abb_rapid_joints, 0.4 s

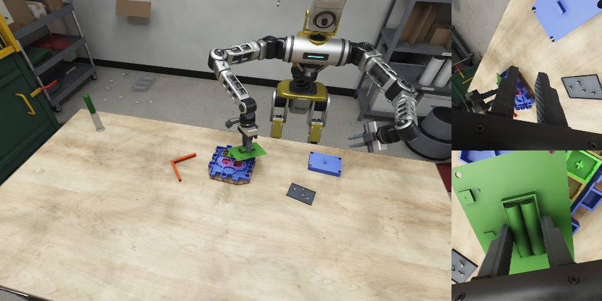R joints 95 54 -112 97 -95 61 102, 498 -271 115, 20 6 -98, -83 -53 -20, 33. L joints 83 25 -71 43 -63 108 142, 523 155 243, -41 -56 -72, 75 25 -61, 21. Torso joints 405. Base. Camera 1384 -214 983, -69 -12 -71, -17 99 0
T_ROB_R: MoveAbsJ [95.3,53.9,-112.2,96.8,-94.9,60.9,102.3], vmax, fine, tool0;
T_ROB_R: g_MoveTo 32.9;
T_ROB_L: MoveAbsJ [82.6,25.3,-70.7,43.1,-63.3,107.9,142.3], vmax, fine, tool0;
T_ROB_L: g_MoveTo 20.8;
Set_torso [404.9];
Set_base [0.0,0.0,0.0];

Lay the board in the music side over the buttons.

T_ROB_R: MoveAbsJ [92.6,52.4,-112.8,85.1,-87.8,66.0,118.1], vmax, fine, tool0;
T_ROB_R: g_MoveTo 22.9;
T_ROB_L: MoveAbsJ [82.2,25.2,-69.8,43.1,-64.1,108.1,142.4], vmax, fine, tool0;
Set_torso [406.2];
Set_base [0.0,-0.1,0.0];
